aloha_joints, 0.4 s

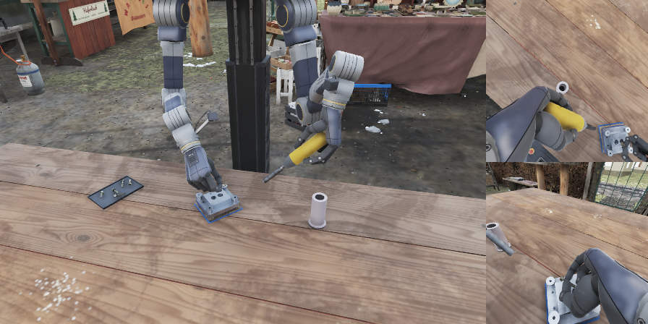R joints 1 15 -29 84 27 -55 18, 476 68 72, -15 50 -85, 96 27 -1, 0, tips 18 39 105, 19 54 107, 7 45 63, -10 43 56, -21 42 51. L joints 45 23 -16 107 28 -115 64, 431 293 194, 11 -74 -67, -38 -65 65, 28, tips 15 -24 124, 23 -68 125, 6 -67 123, -11 -42 56, -21 -42 51. Torso joints 620. Base. Camera 1216 359 662, -81 -24 -54, -26 96 -4
[0.778, 0.406, -0.287, 1.873, 0.496, -2.012, 1.114, 0.29, 0.015, -0.024, 0.124, 0.023, -0.068, 0.125, 0.006, -0.067, 0.123, -0.011, -0.042, 0.056, -0.021, -0.042, 0.051, 0.011, 0.259, -0.502, 1.469, 0.469, -0.952, 0.320, 0.00, 0.018, 0.039, 0.105, 0.019, 0.054, 0.107, 0.007, 0.045, 0.063, -0.010, 0.043, 0.056, -0.021, 0.042, 0.051, 0.620, 0.000, 0.000, 0.000]

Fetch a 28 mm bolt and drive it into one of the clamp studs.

[0.788, 0.204, -0.164, 1.845, 0.636, -1.952, 1.312, 0.14, 0.018, -0.053, 0.114, 0.022, -0.055, 0.121, 0.006, -0.056, 0.119, -0.011, -0.043, 0.056, -0.021, -0.042, 0.051, 0.036, 0.267, -0.499, 1.371, 0.620, -0.906, 0.133, 0.00, 0.019, 0.042, 0.104, 0.020, 0.048, 0.103, 0.007, 0.045, 0.063, -0.010, 0.043, 0.056, -0.021, 0.041, 0.051, 0.620, 0.000, 0.000, 0.000]
